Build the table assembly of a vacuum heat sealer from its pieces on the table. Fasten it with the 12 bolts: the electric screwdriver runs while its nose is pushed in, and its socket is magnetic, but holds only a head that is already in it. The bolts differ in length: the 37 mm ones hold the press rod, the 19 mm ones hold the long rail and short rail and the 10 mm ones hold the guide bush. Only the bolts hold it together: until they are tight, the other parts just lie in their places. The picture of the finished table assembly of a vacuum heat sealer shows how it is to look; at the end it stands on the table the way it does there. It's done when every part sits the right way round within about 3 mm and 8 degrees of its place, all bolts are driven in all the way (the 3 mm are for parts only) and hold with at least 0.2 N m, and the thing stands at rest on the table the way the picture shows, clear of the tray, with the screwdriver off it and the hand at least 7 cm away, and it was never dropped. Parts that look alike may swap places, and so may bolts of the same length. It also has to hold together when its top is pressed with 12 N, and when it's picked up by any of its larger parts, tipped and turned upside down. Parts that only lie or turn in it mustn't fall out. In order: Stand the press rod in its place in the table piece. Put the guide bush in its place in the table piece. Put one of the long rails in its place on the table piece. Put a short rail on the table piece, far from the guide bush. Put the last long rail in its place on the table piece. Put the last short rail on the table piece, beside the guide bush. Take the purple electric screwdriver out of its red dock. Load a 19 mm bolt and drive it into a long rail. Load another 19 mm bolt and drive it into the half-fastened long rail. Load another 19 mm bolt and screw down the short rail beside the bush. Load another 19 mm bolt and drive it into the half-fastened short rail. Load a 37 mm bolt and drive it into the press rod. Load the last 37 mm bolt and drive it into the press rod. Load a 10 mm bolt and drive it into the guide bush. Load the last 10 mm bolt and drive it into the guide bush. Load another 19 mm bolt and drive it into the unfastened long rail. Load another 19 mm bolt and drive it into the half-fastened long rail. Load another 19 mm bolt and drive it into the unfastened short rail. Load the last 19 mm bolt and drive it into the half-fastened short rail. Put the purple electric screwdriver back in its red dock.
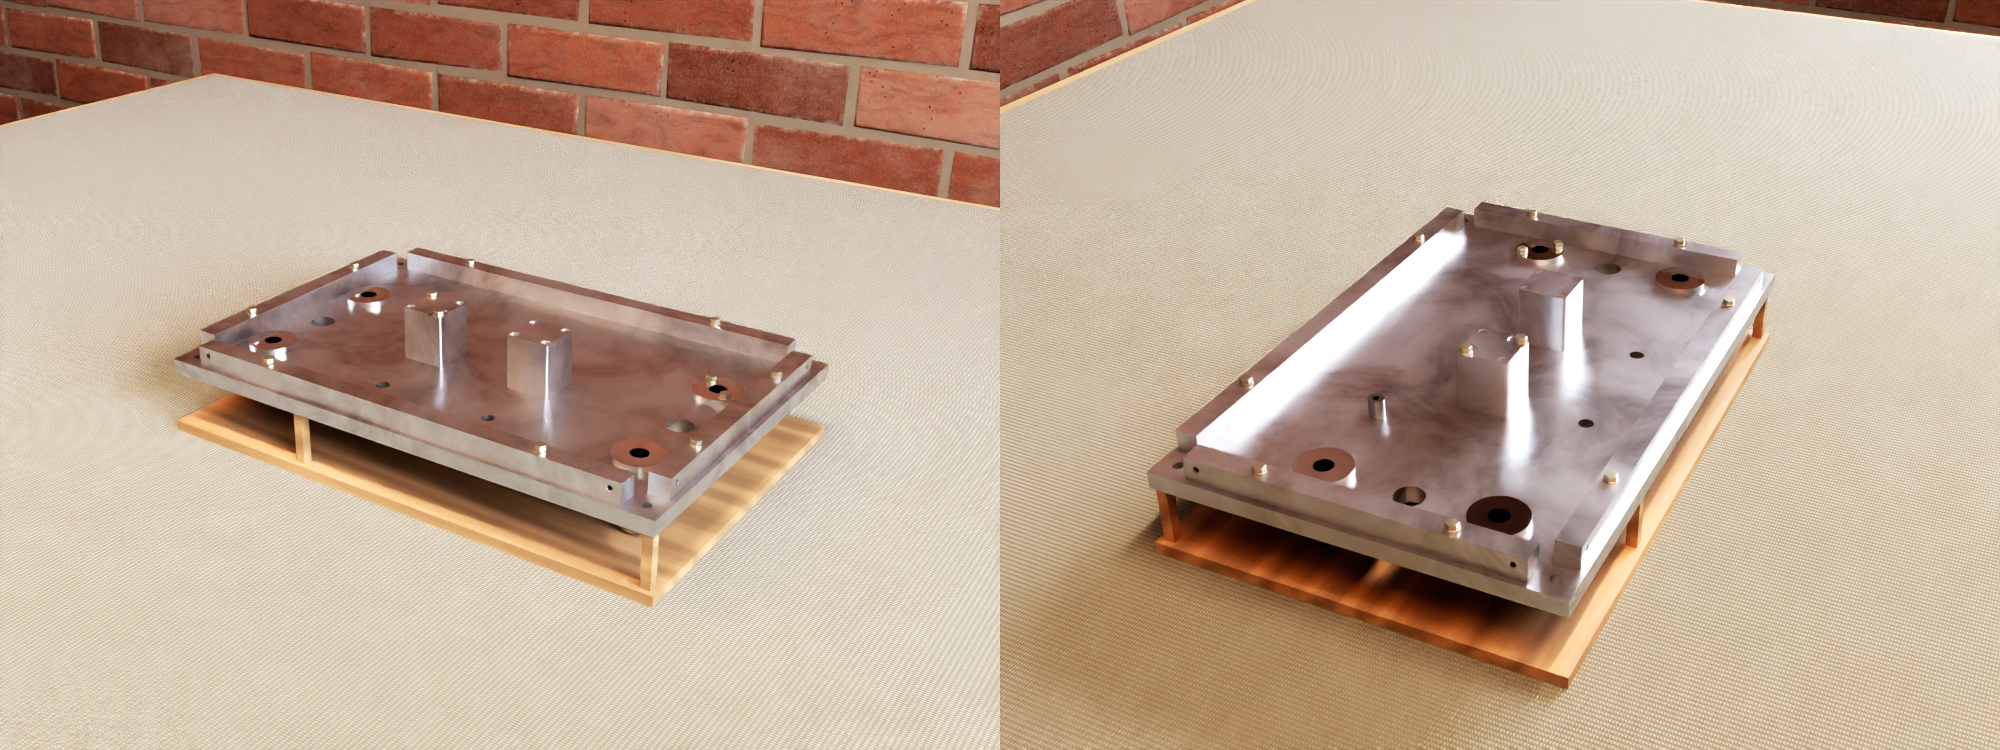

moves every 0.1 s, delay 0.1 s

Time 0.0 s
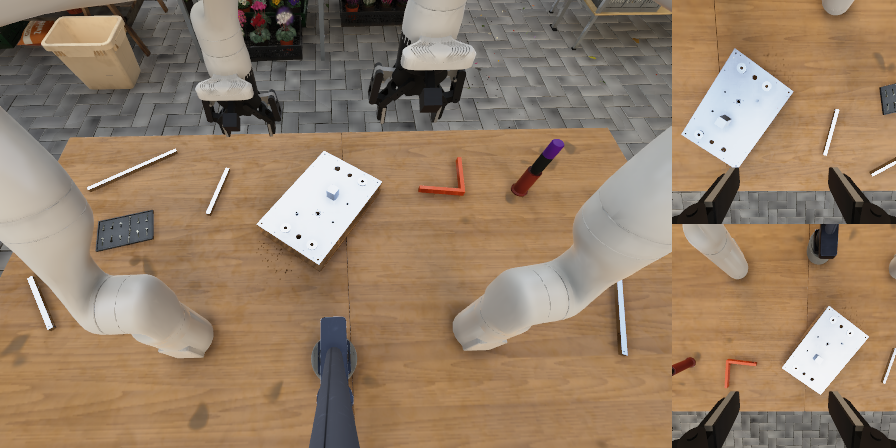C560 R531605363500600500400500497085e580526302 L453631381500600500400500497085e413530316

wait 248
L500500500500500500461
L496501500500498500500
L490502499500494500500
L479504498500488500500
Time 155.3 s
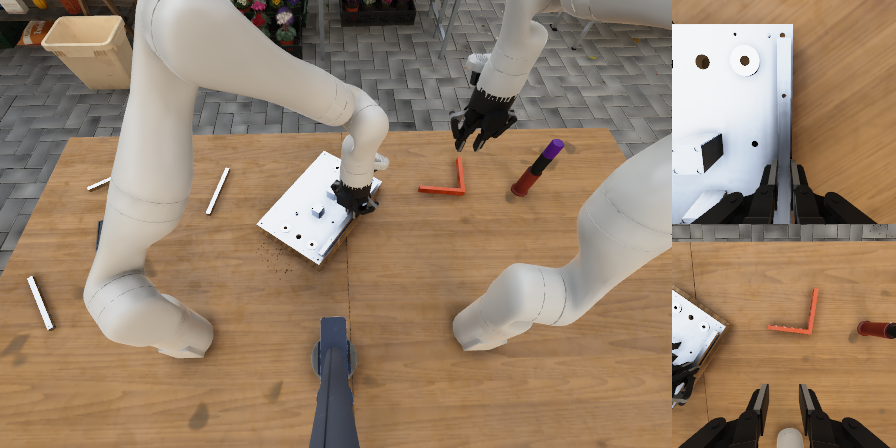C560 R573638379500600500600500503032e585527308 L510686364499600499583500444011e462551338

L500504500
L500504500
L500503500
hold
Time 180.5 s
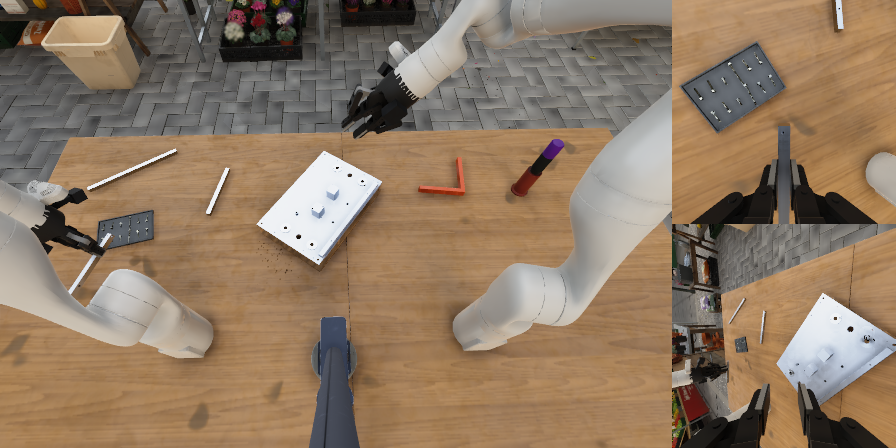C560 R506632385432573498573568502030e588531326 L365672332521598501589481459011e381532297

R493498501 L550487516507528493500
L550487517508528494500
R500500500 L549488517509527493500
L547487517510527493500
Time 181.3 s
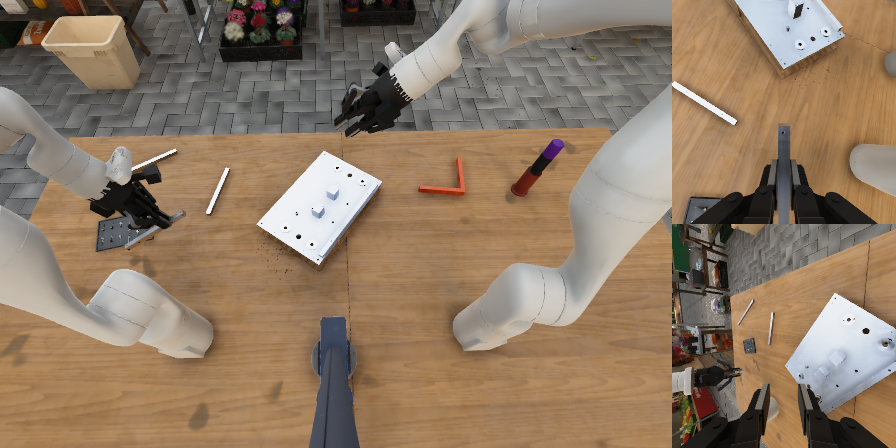C560 R504631385429571498571571502030e588532327 L406661346538592501527490404011e391529295

L548486516513526493500
L548486517514526493500e495501502
L548487517514526493500
L549486518514525494500
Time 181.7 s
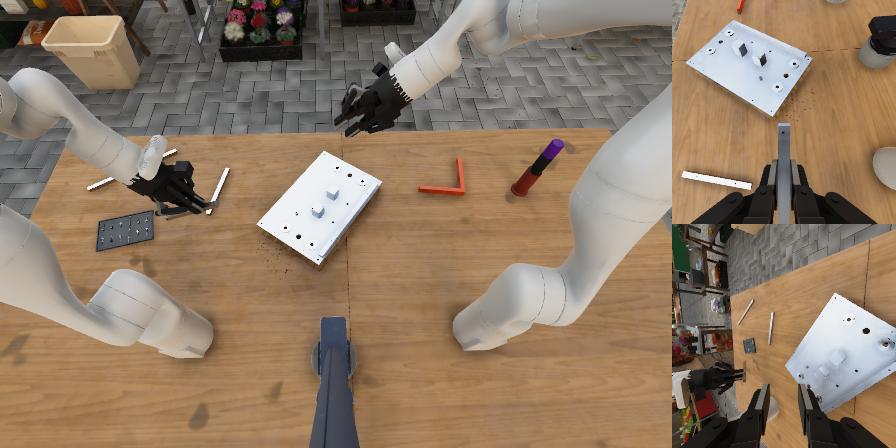C560 R504631385429571498571571502030e588532327 L426656352547588501488508401011e390529296

L550486518515524493500
L550486518516524493500
L549487518516524493500
L549487519517524494500
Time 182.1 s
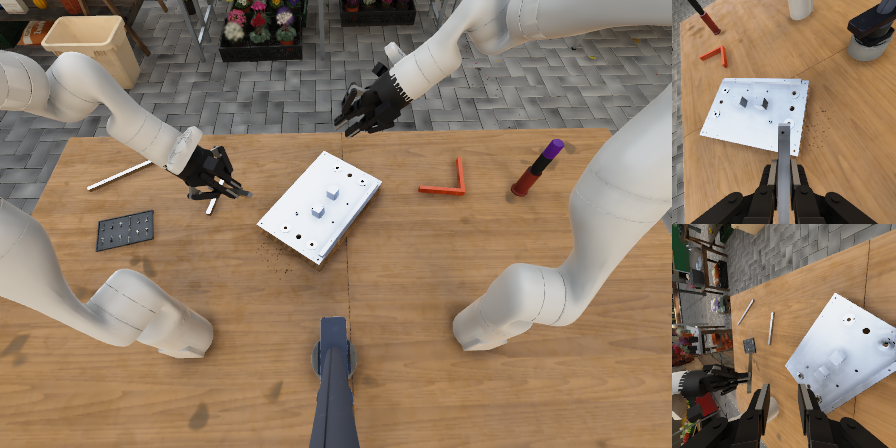C560 R504631385429571498571571502030e588532327 L447650359554584502455530416011e385531302

L549487518517524494500
L549486518518523493500
L549486519519523493500
L549486520519522494500
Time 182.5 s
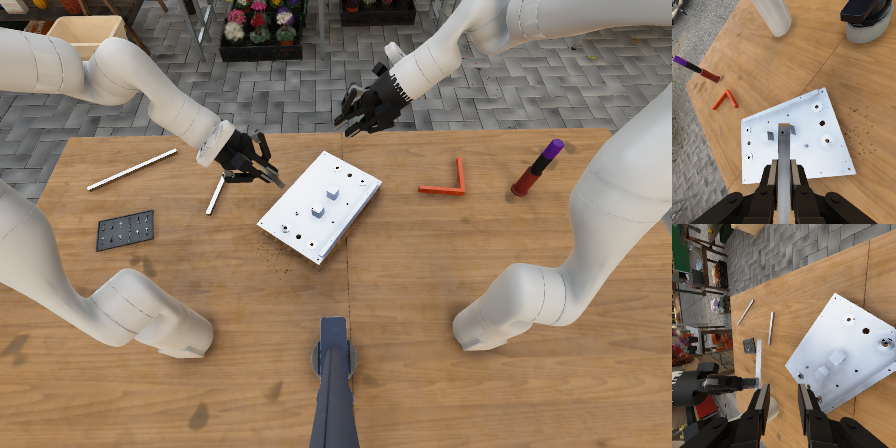C560 R504631385430571498571570502030e588532327 L468645367562578502434553447011e379536315

L548486519519522494500
L546486517519520494500
L541488514517518494500
L533491511514514496500e497516529
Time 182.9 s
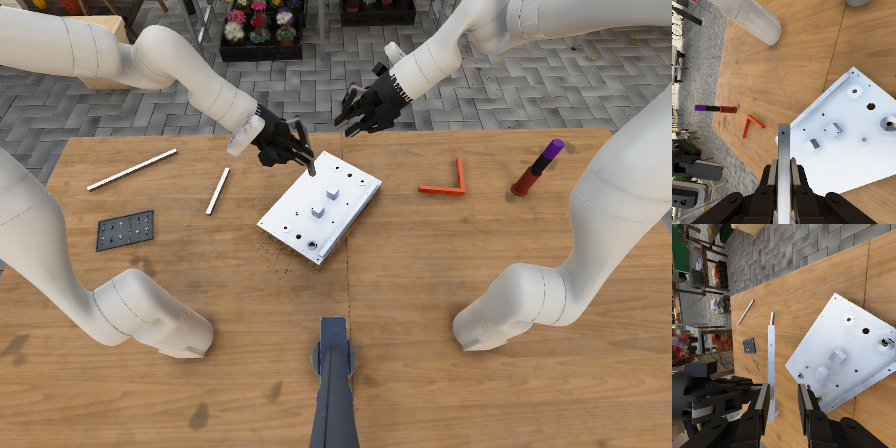C560 R504631385430571498571570502030e588532327 L487640373568573502428568484011e378542330

L522494509510509497500
L513496505506505498500e497509513
L506498503
hold
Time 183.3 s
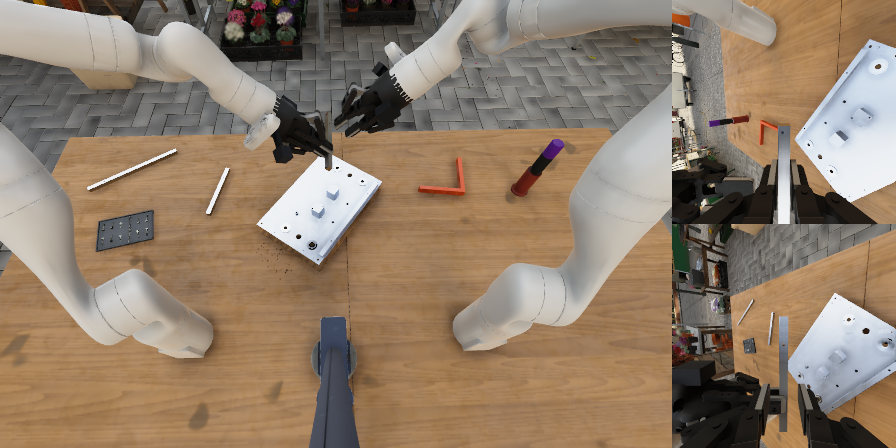C560 R504631385429571498571571502030e588532327 L493638376571571502429571498011e377546337

hold
L499500500
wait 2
R499501500
R497502500
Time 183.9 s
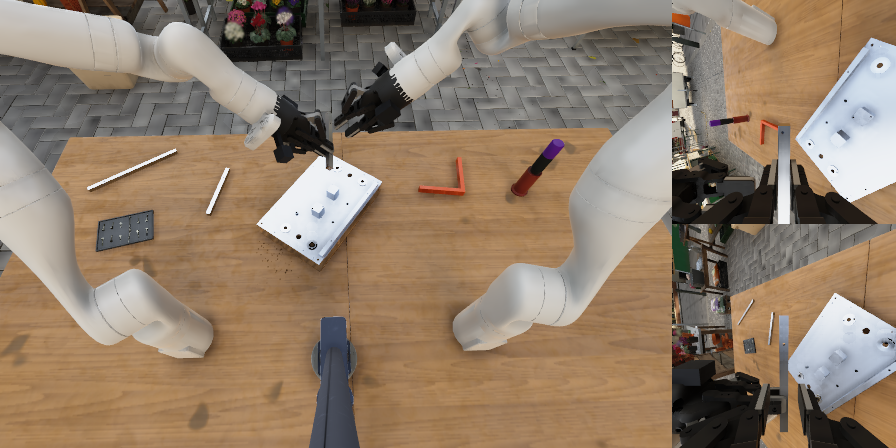C560 R504631385429571498571571502030e588532327 L493638376571571502429571498011e377546337

R494505499
R491509499
R489512499
R488512499
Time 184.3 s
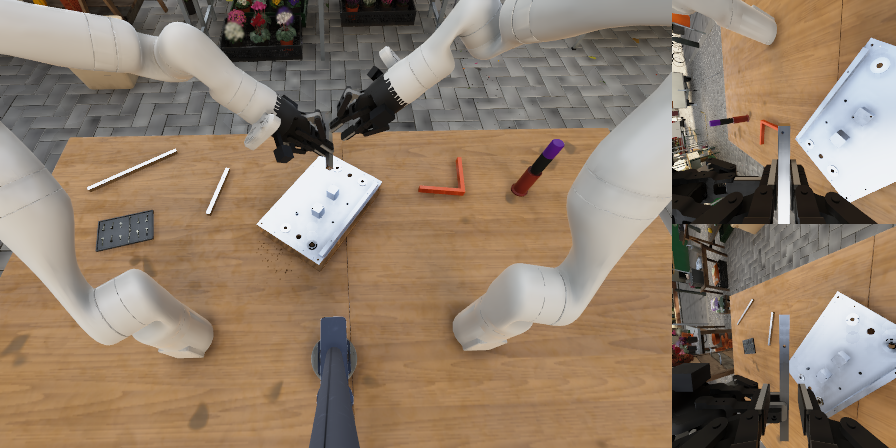C560 R500635385429571498571571502030e588533330 L493638376571571502429571498011e377546337

R489510499
R492507500
R497504501500501500500
hold
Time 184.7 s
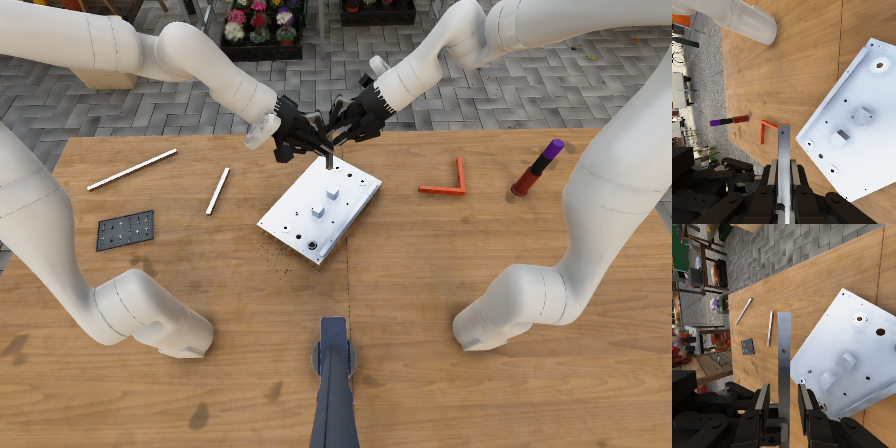C560 R497638385429571498571571502030e587534333 L493638376571571502429571498011e377546337

R500500500
R500499500500500500470
hold
R500500500
hold
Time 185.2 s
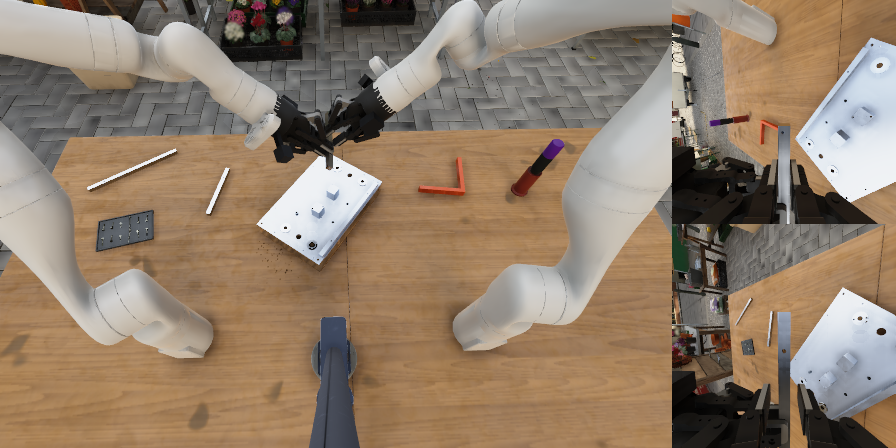C560 R497638385429571498571571502011e587534333 L493638376571571502429571498011e377546337

hold
hold
L500500500501500500500
hold
hold
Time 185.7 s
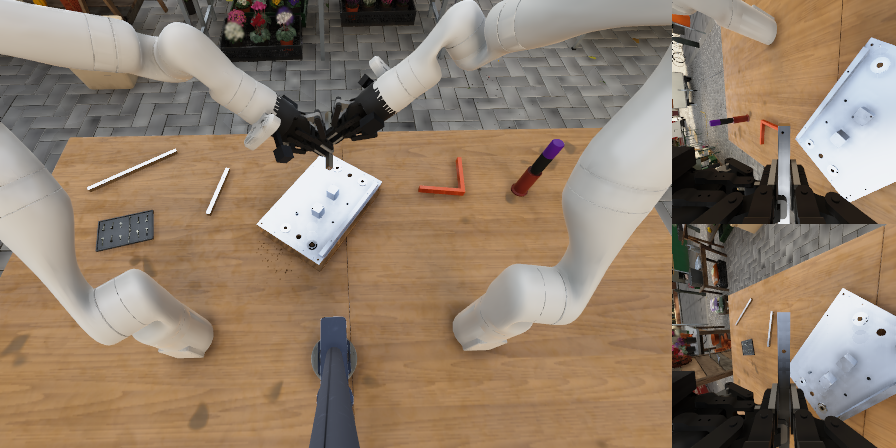C560 R497638385429571498571571502011e587534333 L493638376571571503429571498011e377546337

hold
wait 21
L500500500500500500521
hold
hold
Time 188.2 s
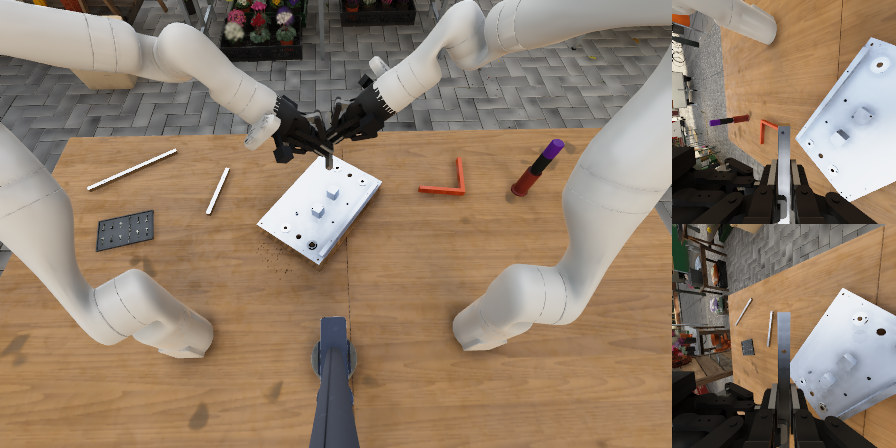C560 R497638385429571498571571502011e587534333 L493638376571571503429571498030e377546337

hold
hold
L500499500
L499497500
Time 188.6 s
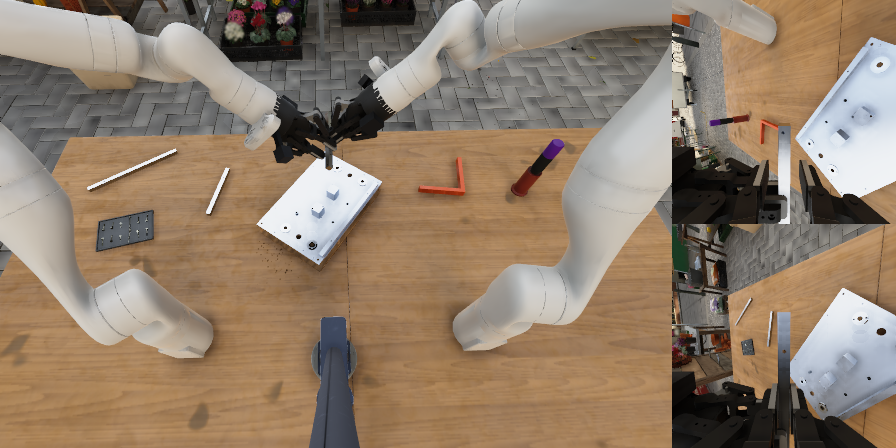C560 R497638385429571498571571502011e587534333 L493638376571571503429571498032e377546337

L494493500
L489488500
L481485500499499500500
R501499500 L473485501497497501500
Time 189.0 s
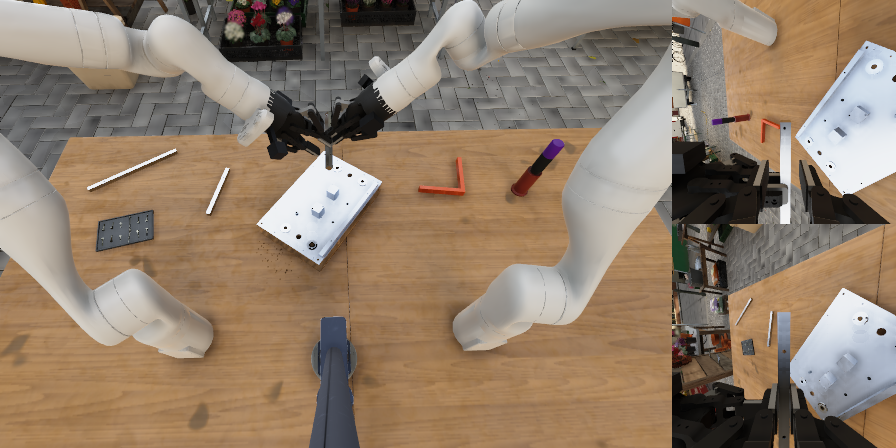C560 R497638385429571498571571502011e587534333 L489633376570571503429571497032e374545331

R500500497502498498500 L466493503494494503500
R498502493504496496500 L462501505490491505500
R493508486506493492500 L457512508487487506500
R490515481509490488500 L455519510486484507500
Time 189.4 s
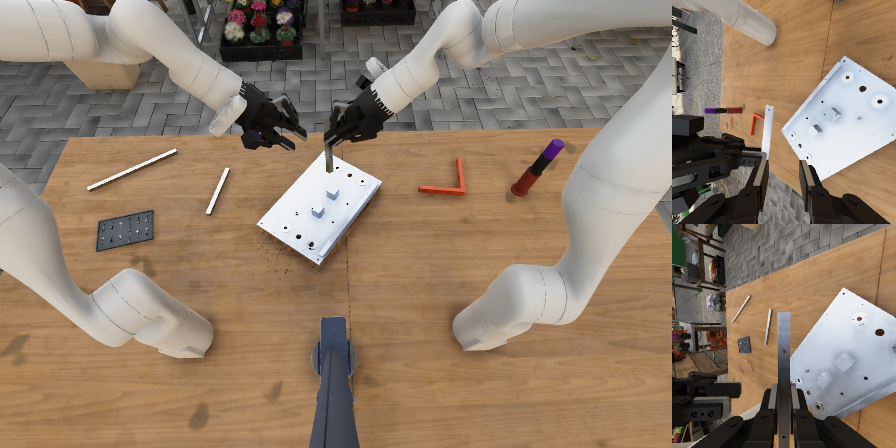C560 R496640382434575498574566509011e584533331 L473633378566575503427565479032e370543322

R484521475511486485500 L455523510486483508500e507494493
R481523472511485484500 L457522511486483508500
R479524472511484484500 L460521510488484508500
R479524473510484485500 L463521508489484508500
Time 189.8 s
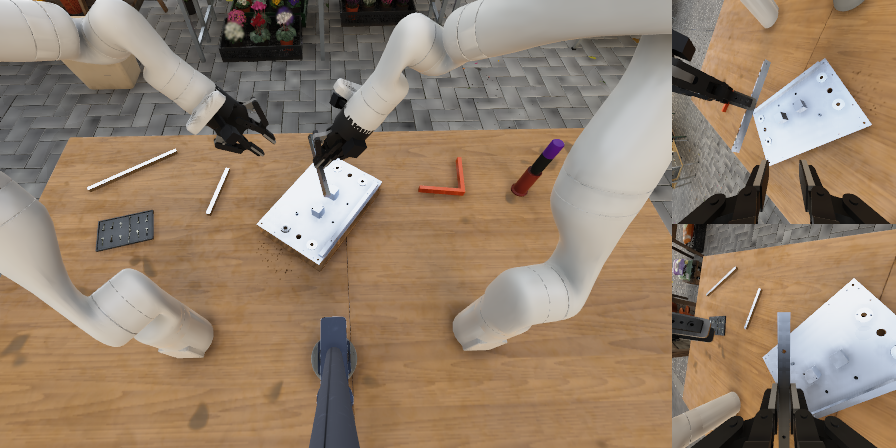C560 R488649371451587498581546535011e573533329 L454642382557582502430550450032e372541320

R479525473509483485500 L464520506489484507500
R479526472508483484500 L463520507490483507500
R478527470508482483500 L461520508490483508500
R478527470507481483500 L459521510490482508500
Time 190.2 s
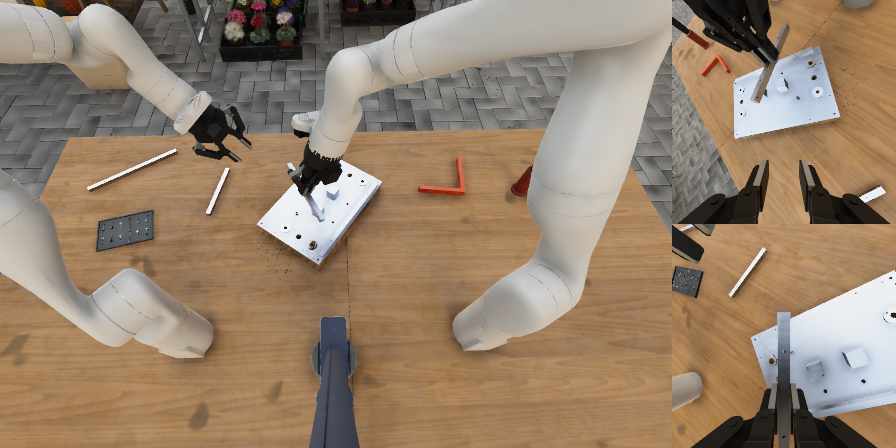C560 R479660359472596498577523559011e556535329 L439651385548588502441534427032e374540321

R478528471505481484500 L456522511490480509500
R479529473504481484500 L454524511490479509500
R482529477503484486500 L454524512491479509500
R486529482502488490500 L454525511492478509500
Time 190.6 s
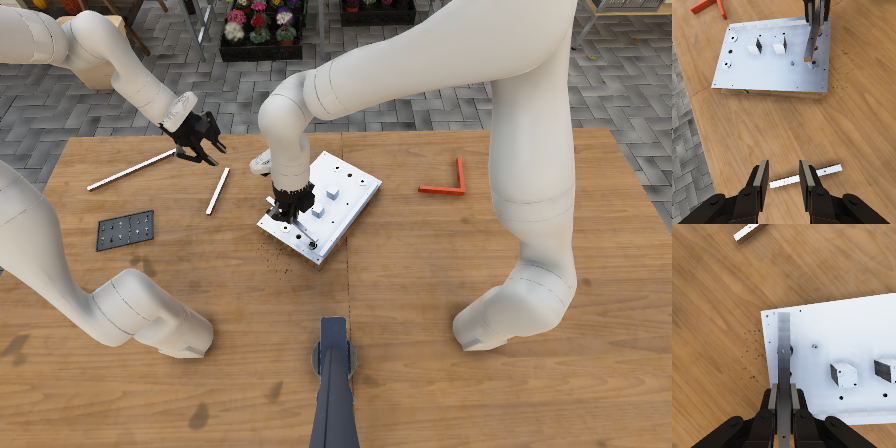C560 R471672348494600500561504579011e535544329 L419661390537593501463516408032e375542326

R492528489501493494500 L457524510493478509500
R496525494 L456523511493477509500
R499518498 L455523511493477509500
R500512499 L455524511494477510500
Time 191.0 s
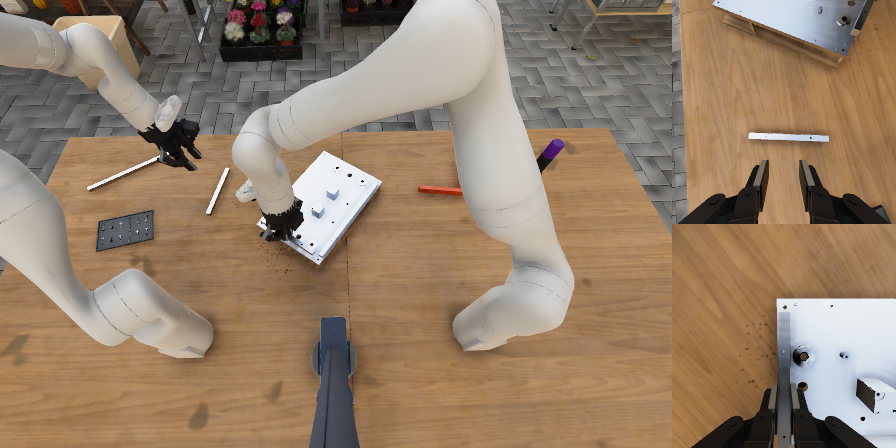C560 R469682345500600501556499583011e526550331 L400671394525597501494502400032e376544332

R500506499 L455524511495477510500
L454523512496477509500
L454522511497477509500
R500500500 L455523510498477509500
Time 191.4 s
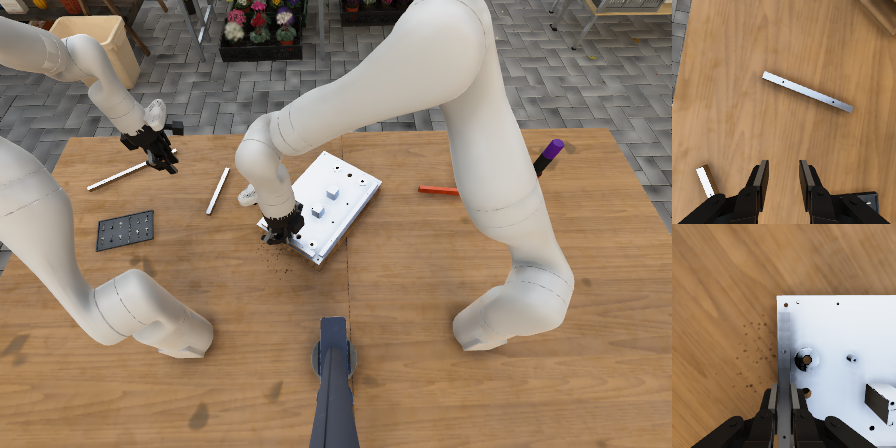C560 R469684345500600501556500583011e525550331 L381681398512599500528497404032e377549340

L460521509499479509500
L464519506499482508500
L474514505500487506500
L482509504500491504500
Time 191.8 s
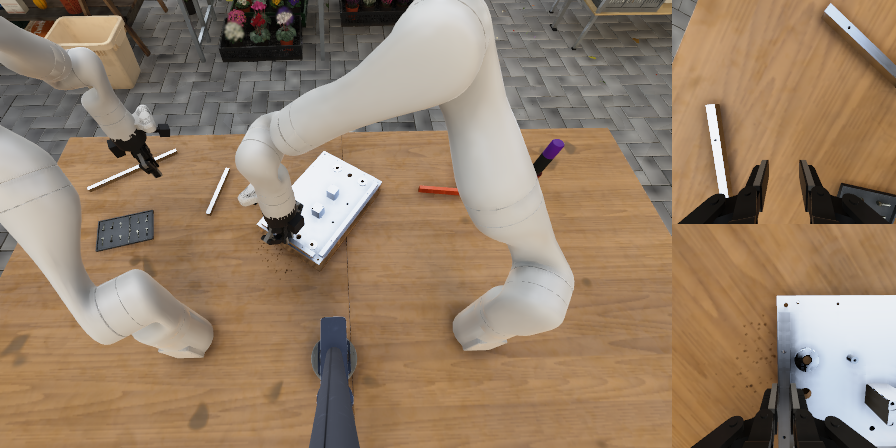C560 R469684345500600501556500583011e525550331 L366689401502600500553499415032e377553347

L492504503
L498501501500499501500
hold
hold
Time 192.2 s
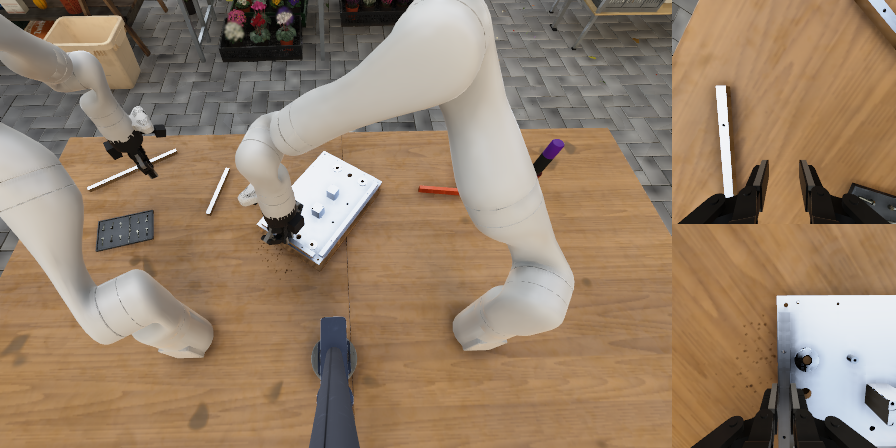C560 R468684345500600501556500583011e525550331 L364690402500600500556500417032e378554348

hold
L500500500
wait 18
R501501501
R501503501499500499500
R501504501
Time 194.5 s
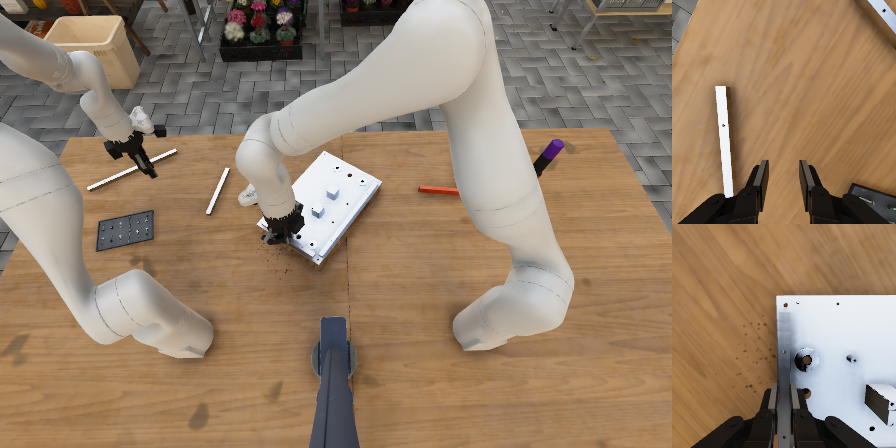C560 R469684345500600500556500583011e525551331 L364690402500600500556500417032e378554348

R500505501
R499505501
R500505501
R500504500
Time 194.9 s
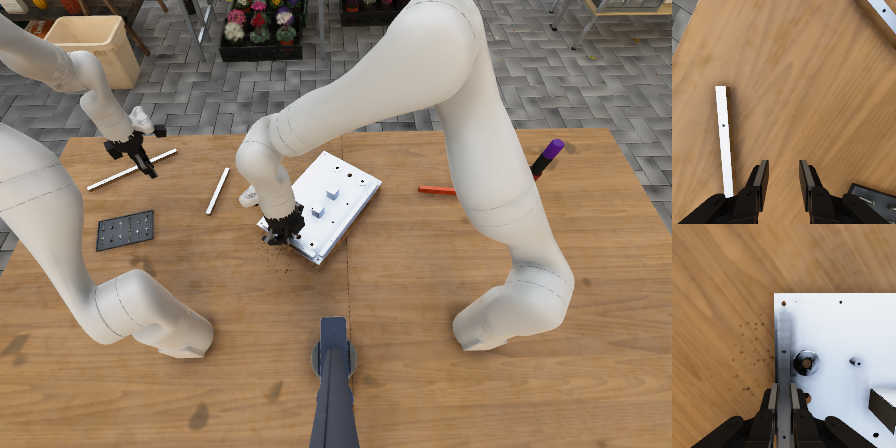C560 R469686345500600500556500583011e523552332 L364690402500600500556500417032e378554348

hold
hold
R500502501
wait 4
R500502500
R499502499
hold
R499501500
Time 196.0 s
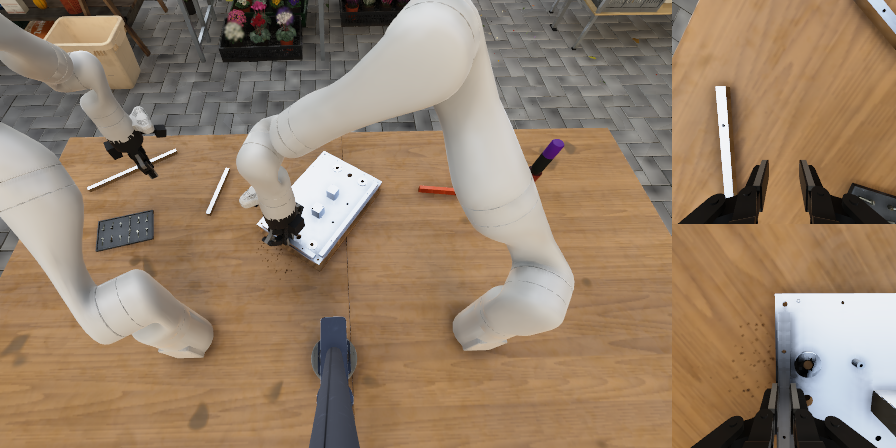C560 R468687345500600500556500583011e523552332 L364690402500600500556500417032e378554348

R500501501
R501501502
R502501501
R502501500
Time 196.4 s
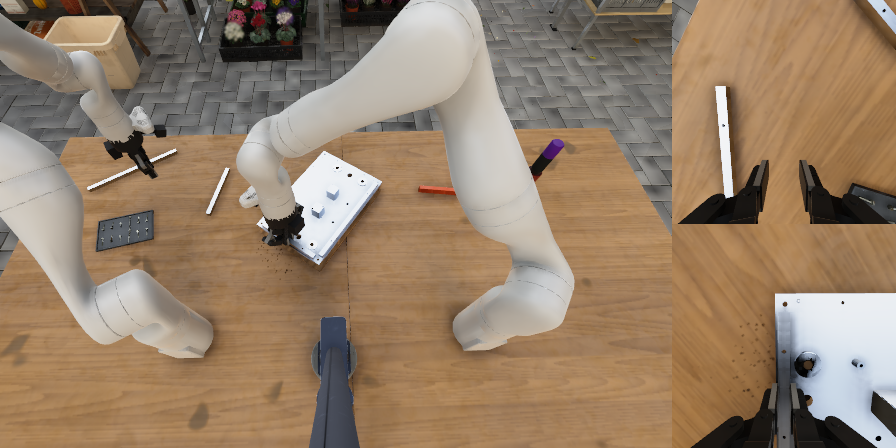C560 R469687345500600500556500583011e524552332 L364690402500600500556500417032e378554348

R501501500
R500502499
R500502500
R500501500500500500514
hold
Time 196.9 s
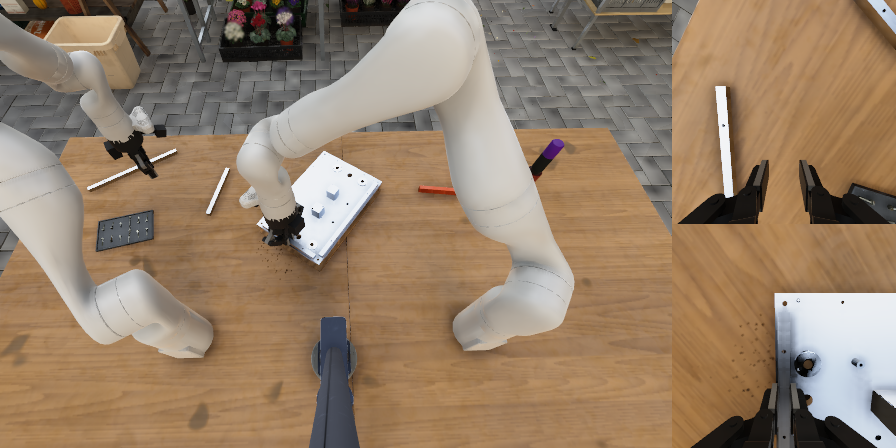C560 R469687345500600500556500583011e523552332 L364690402500600500556500417032e378554348

hold
hold
hold
hold
